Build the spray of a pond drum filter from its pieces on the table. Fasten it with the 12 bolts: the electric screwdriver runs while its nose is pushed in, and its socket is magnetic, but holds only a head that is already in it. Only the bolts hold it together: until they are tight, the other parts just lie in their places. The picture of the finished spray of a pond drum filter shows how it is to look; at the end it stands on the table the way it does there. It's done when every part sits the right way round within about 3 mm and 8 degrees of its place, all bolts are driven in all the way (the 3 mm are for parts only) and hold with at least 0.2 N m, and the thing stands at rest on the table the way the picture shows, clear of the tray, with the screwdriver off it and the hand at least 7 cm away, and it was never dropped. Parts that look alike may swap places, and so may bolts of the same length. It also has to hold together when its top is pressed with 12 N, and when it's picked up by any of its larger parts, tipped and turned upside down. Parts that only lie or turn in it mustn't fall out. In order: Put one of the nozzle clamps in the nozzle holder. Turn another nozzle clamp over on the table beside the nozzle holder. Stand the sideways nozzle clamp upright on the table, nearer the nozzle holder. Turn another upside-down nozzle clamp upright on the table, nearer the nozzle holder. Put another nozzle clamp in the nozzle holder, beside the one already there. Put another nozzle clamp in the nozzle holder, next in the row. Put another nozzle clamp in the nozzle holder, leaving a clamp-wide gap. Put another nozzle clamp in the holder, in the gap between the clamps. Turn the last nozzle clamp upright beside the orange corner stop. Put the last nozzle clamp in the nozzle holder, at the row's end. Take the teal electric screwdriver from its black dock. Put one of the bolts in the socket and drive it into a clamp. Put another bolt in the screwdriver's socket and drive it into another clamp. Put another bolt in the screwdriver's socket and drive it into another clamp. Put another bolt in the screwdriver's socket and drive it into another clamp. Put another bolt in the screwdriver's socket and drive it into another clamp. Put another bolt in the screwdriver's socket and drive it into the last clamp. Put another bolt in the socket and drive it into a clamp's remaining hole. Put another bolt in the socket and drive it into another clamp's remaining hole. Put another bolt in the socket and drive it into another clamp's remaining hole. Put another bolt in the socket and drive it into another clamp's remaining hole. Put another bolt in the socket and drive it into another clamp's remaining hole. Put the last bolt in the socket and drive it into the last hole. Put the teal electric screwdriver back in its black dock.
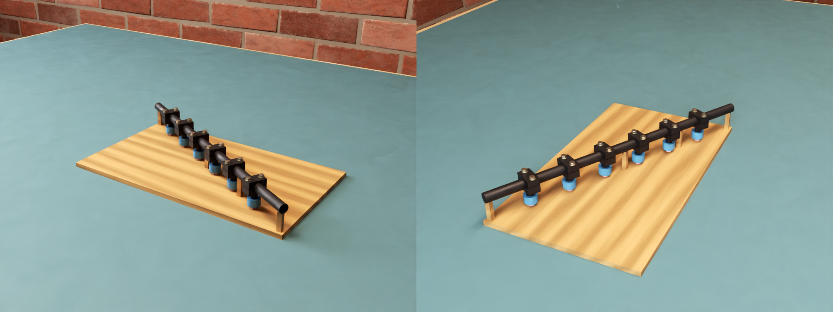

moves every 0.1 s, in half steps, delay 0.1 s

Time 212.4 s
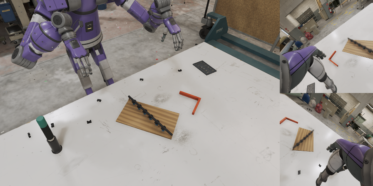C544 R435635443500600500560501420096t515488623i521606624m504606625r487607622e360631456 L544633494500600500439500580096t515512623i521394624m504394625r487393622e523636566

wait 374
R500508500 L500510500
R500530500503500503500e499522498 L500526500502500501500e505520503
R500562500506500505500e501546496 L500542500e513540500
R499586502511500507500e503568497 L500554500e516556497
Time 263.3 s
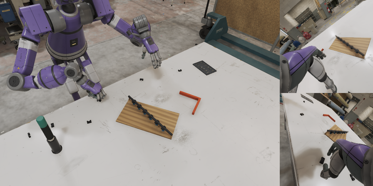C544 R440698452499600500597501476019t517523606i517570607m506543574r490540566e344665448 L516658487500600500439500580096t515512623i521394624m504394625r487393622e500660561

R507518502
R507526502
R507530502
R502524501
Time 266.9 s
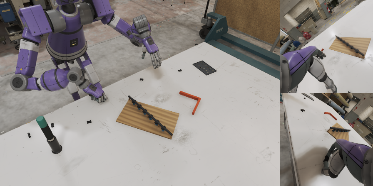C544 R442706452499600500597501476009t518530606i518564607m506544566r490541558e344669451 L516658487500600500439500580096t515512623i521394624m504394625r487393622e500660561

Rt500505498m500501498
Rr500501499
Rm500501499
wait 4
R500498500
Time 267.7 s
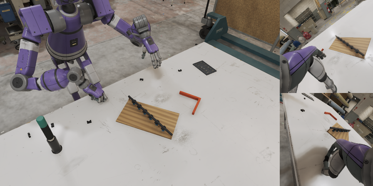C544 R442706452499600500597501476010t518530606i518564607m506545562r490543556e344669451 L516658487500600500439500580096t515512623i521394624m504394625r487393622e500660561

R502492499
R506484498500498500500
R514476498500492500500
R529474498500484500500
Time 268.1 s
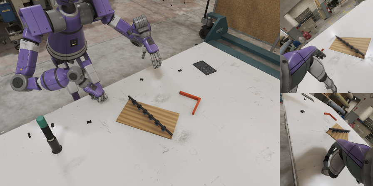C544 R442703452499600500597501477010t518530606i518564607m506545562r490543556e345669451 L516658487500600500439500580096t515512623i521394624m504394625r487393622e500660561

R544478495500478500500
R558484493502472499500
R566488490502466499500
R570490489500464500500
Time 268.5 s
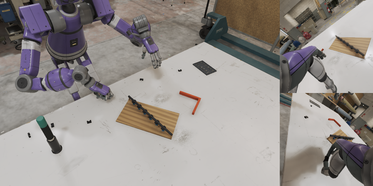C544 R453699450499600500600501494010t518530606i518564607m506545562r490543556e354666447 L516658487500600500439500580096t515512623i521394624m504394625r487393622e500660561

R570490489499464498500
R572488488499464498500
R572488488500464500500
R570488491500464500500
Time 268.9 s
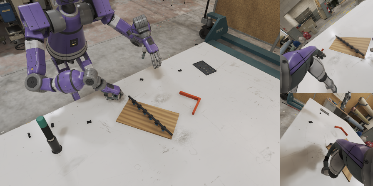C544 R468697448499600500598501521010t518530606i518564607m506545562r490543556e370662443 L516658487500600500439500580096t515512623i521394624m504394625r487393622e500660561

R570490491499464498500
R572490488499464498500
R572490488500464500500
R566492490500468500500
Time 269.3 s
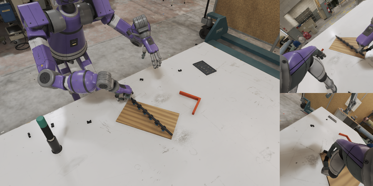C544 R483695445499600500589501546010t518530606i518564607m506545562r490543556e388656443 L516658487500600500439500580096t515512623i521394624m504394625r487393622e500660561

R558492493499472498500
R542494493498478499500
R530496495498486499500
R513500496500494500500
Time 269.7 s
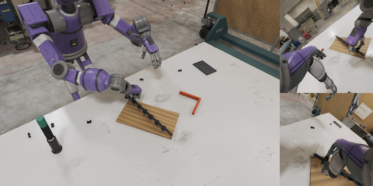C544 R494693444499600500578500562010t518530606i518564607m506545562r490543556e406646448 L516658487500600500439500580096t515512623i521394624m504394625r487393622e500660561

hold
hold
hold
hold
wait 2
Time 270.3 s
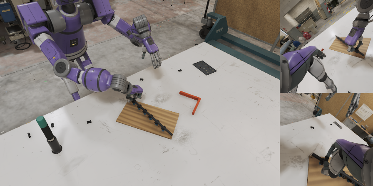C544 R495693444499600500577500564010t518530606i518564607m506545562r490543556e409644449 L516658487500600500439500580096t515512623i521394624m504394625r487393622e500660561

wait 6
R500502500
R500506500
R500512500
R500512500
R500508500t500505498
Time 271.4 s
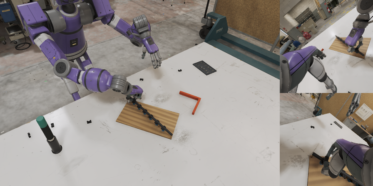C544 R495695444499600500577500564010t518530606i518564607m506545562r490543556e409645450 L516658487500600500439500580096t515512623i521394624m504394625r487393622e500660561

R500506500
hold
Ri501494497
hold
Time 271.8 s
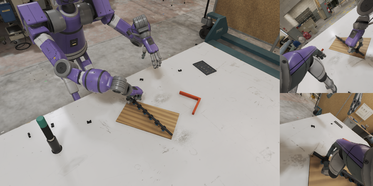C544 R495696444499600500577500564010t518530606i518564607m506545562r490543556e410645450 L516658487500600500439500580096t515512623i521394624m504394625r487393622e500660561

hold
hold
hold
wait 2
R500502500
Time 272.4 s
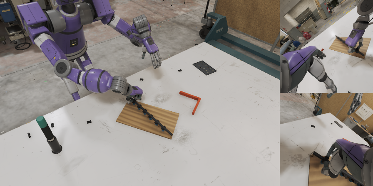C544 R495696444499600500577500564010t518530606i518564607m506545562r490543556e410645450 L516658487500600500439500580096t515512623i521394624m504394625r487393622e500660561

hold
hold
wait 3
Rt500504498i501495498
Rt500502499i500498499
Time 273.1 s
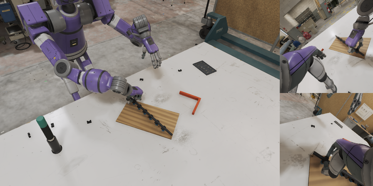C544 R495696444499600500577500564010t518530606i518564607m506545562r490543556e410645450 L516658487500600500439500580096t515512623i521394624m504394625r487393622e500660561

Rt500499500i500501500
hold
Rt500497500i500502500
Rt500497500i500503500
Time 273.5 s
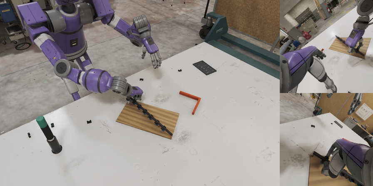C544 R495696444499600500577500564011t517529606i518565607m506545562r490543556e410645450 L516658487500600500439500580096t515512623i521394624m504394625r487393622e500660561

Rt499494501i499505500m500500502r500499502
Rt499495500i499505500m500499506r500499505
Rm500498507r500499505
Rm500499507r500499506
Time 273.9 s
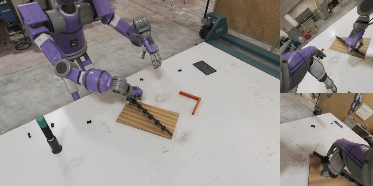C544 R495696444499600500577500564019t517524607i517570607m506544565r490542558e410645450 L516658487500600500439500580096t515512623i521394624m504394625r487393622e500660561

Rm500500506r500499505
Rr500499504
hold
hold
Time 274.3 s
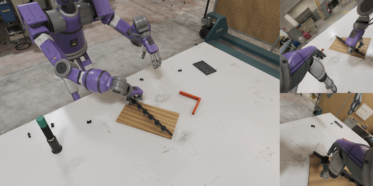C544 R495696444499600500577500564020t517522606i517571607m506543574r490540565e410645450 L516658487500600500439500580096t515512623i521394624m504394625r487393622e500660561

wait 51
R500496500t500502500i500498500
R500490500t501504499i501496499m500500498r500500498
R496480499498500499500t501506499i501494498m500500497r500500497e493504496
R489472499t500499501i500501501m500500501r500500501
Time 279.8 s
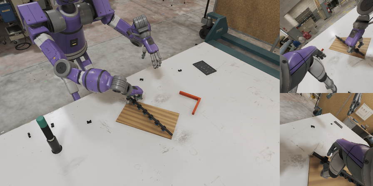C544 R495695444500600500577500564016t517525606i517568607m506544573r490540564e409645450 L516658487500600500439500580096t515512623i521394624m504394625r487393622e500660561

R475470499493502496500
R454472500485506492500
R431476500479508487500
R415480501474508485500
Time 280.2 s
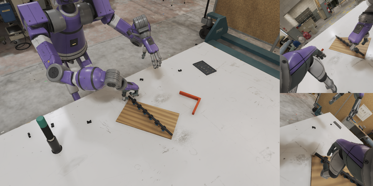C544 R488689443504600491579502561018t517524607i517570608m506544574r490540566e400649446 L516658487500600500439500580096t515512623i521394624m504394625r487393622e500660561

R409484503472508484500
R403486503469508482500
R406488500471508482500
R410492492471510482500
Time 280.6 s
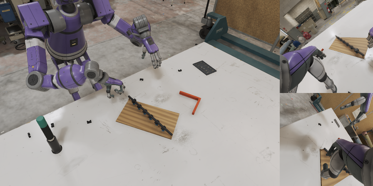C544 R468685443515594470583504555019t517523607i517570608m506544574r490540566e375657440 L516658487500600500439500580096t515512623i521394624m504394625r487393622e500660561

R420500478472510484500
R428512463470510484500
R440522449469508482500
R445530437469508482500
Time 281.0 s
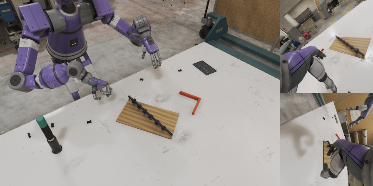C544 R452686436524583449588504548019t517523607i517570608m506544574r490540566e352659441 L516658487500600500439500580096t515512623i521394624m504394625r487393622e500660561

R450534432469510482500
R449538428468510483500
R452534433470508484500
R456530438473508485500
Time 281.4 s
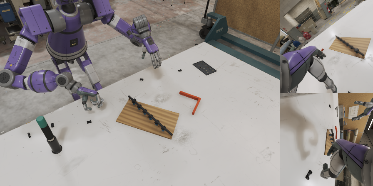C544 R442692421530566431591503542019t517523607i517570608m506544574r490540566e334659446 L516658487500600500439500580096t515512623i521394624m504394625r487393622e500660561

R467524454479508487500
R480516470487506491500
R489510485493502496500
hold
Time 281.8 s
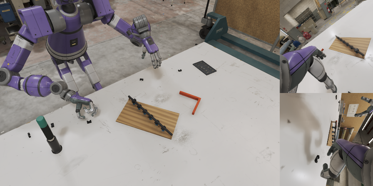C544 R436696412531554422593501537019t517523607i517570608m506544574r490540566e326661452 L516658487500600500439500580096t515512623i521394624m504394625r487393622e500660561

R499500498
hold
hold
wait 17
R500504500500502500500
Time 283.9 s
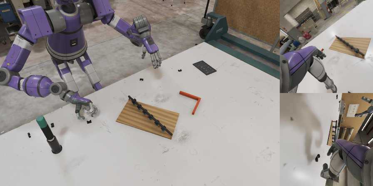C544 R435696412531553421593501538019t517523607i517570608m506544574r490540566e326661453 L516658487500600500439500580096t515512623i521394624m504394625r487393622e500660561

R499512498
R499522498500502500500
R501528498
R501528498500502500500
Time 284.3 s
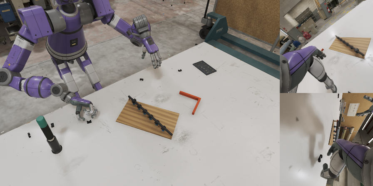C544 R435699412530553421593501536019t517523607i517570608m506544574r490540566e326662454 L516658487500600500439500580096t515512623i521394624m504394625r487393622e500660561

R500522500
R500512500
hold
R500502500
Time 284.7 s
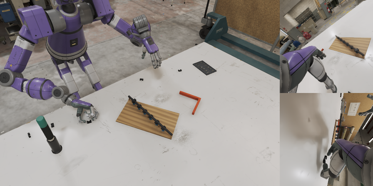C544 R435703411530553421593501536019t517523607i517570608m506544574r490540566e327665456 L516658487500600500439500580096t515512623i521394624m504394625r487393622e500660561

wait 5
R500502500
hold
hold
hold
R500502500
hold
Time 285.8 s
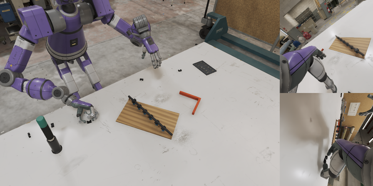C544 R435704411530553421593501536019t517523607i517570608m506544574r490540566e327665456 L516658487500600500439500580096t515512623i521394624m504394625r487393622e500660561

hold
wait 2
Rt500504500i500496500
R500498500t500502499i500498499
Rt501505498i501496498m500500498r500500498
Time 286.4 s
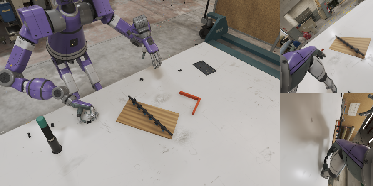C544 R435704411530553421593501536016t517525607i517568608m506544574r490540566e327665456 L516658487500600500439500580096t515512623i521394624m504394625r487393622e500660561

Rt501506498i501494498m500500497r500500497
Rm500500497r500500497
Rt500504499m500500497r500500497
Rt500504499i500496499m500500497r500500497
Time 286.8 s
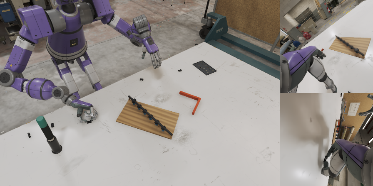C544 R435703411530553421593501536009t517530605i518564606m506544571r490540563e327665456 L516658487500600500439500580096t515512623i521394624m504394625r487393622e500660561

Rm500500497r500500497
Rt501505499i501495499m500500497r500501497
Ri501494498m500500497r500501497
Rt501506498m500500497r500501497
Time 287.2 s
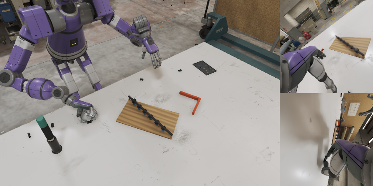C544 R435703411530553421593501536009t517530606i518564607m506544567r490541559e327665456 L516658487500600500439500580096t515512623i521394624m504394625r487393622e500660561

Rm500500497
Rm500501498r500501498
Rm500501498
Rr500501499
hold
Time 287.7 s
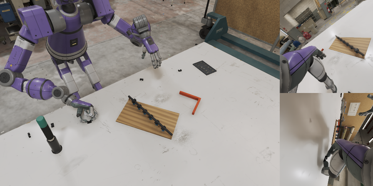C544 R435703411530553421593501536009t517530606i518564607m506545563r490543556e327665456 L516658487500600500439500580096t515512623i521394624m504394625r487393622e500660561

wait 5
R500496500
R499490498
R503480497502502499500
R505474494506504498500
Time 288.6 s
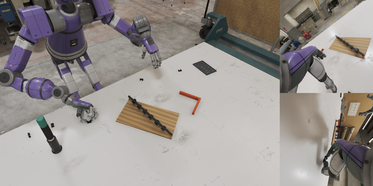C544 R435703411530553421593501536009t518530606i518564607m506545563r490543555e327664456 L516658487500600500439500580096t515512623i521394624m504394625r487393622e500660561

R510478491516506499500
R514482485525508499500
R517488480531510499500
R519496480534510500500
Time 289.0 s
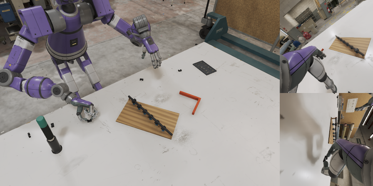C544 R437698409527561426595497531009t518530606i518564607m506545563r490543555e329662451 L516658487500600500439500580096t515512623i521394624m504394625r487393622e500660561

R520496477535512500500
R520498477535512500500
R520496475535514500500
R518498476535514500500
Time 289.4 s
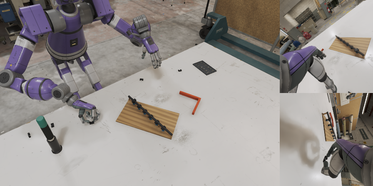C544 R441698405521578441597490521009t518530606i518564607m506545563r490543555e336659445 L516658487500600500439500580096t515512623i521394624m504394625r487393622e500660561

R518498476535512500500
R520498475535512500500
R521498479537512499500
R518498484535512500500
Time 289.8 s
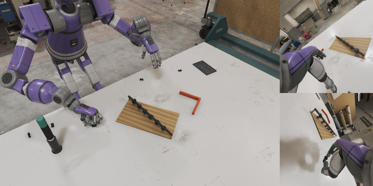C544 R445698401517591462599485508009t518530606i518564607m506545563r490543555e344657441 L516658487500600500439500580096t515512623i521394624m504394625r487393622e500660561

R517498493535514500500
R515500508535514500500
R512502519535512500500
R513502528535512500500
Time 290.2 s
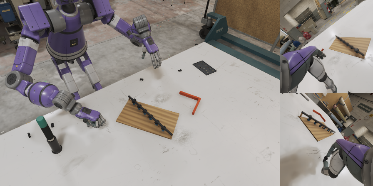C544 R448698401514598486599485494009t518530606i518564607m506545563r490543555e351656439 L516658487500600500439500580096t515512623i521394624m504394625r487393622e500660561

R514502531535514500500
R512502534535514500500
R512504534535514500500
R512504532535512500500
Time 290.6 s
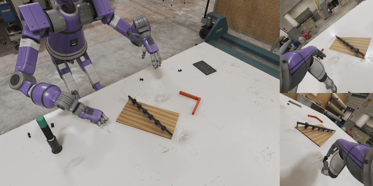C544 R451699408515598510597487481009t518530606i518564607m506545563r490543555e354657439 L516658487500600500439500580096t515512623i521394624m504394625r487393622e500660561

R512504534537512499500
R512504534535512500500
R512506532534512500500
R509506531534512500500
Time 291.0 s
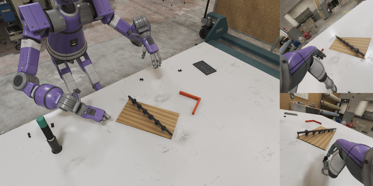C544 R454699416517593534595493470009t518530606i518564607m506545563r490543555e357660441 L516658487500600500439500580096t515512623i521394624m504394625r487393622e500660561

R508510525527510500500
R506516519518508499500t500506497
R504520511510504499500
R501520504
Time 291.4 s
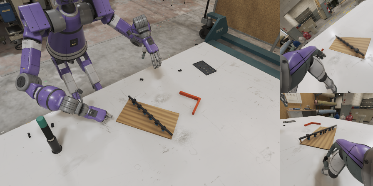C544 R456701422521584550592500462009t518530606i518564607m506545563r490543555e358662443 L516658487500600500439500580096t515512623i521394624m504394625r487393622e500660561

R500518500
R500512500500500500500
hold
hold
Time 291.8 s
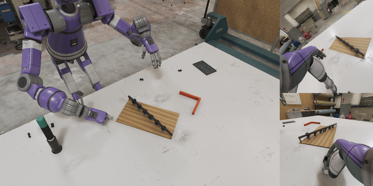C544 R456704422521583551592500461009t518531606i518564607m506545563r490543555e359663444 L516658487500600500439500580096t515512623i521394624m504394625r487393622e500660561

hold
hold
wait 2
R501508502
hold
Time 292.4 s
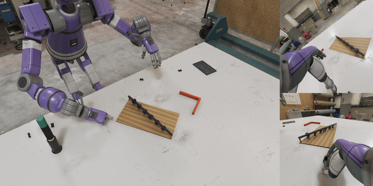C544 R456704422521583551592500461009t518531606i518564607m506545563r490543555e359663444 L516658487500600500439500580096t515512623i521394624m504394625r487393622e500660561

hold
R501506504
hold
hold
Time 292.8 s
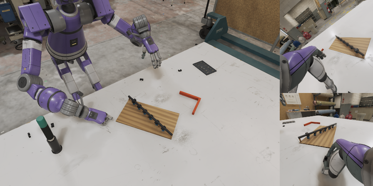C544 R456704422521583551592500461009t518531606i518564607m506545563r490543555e359663444 L516658487500600500439500580096t515512623i521394624m504394625r487393622e500660561

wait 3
Rt500503499i501497499
Rt500499500i500499500
Ri500501500
Rt500498500i500502500
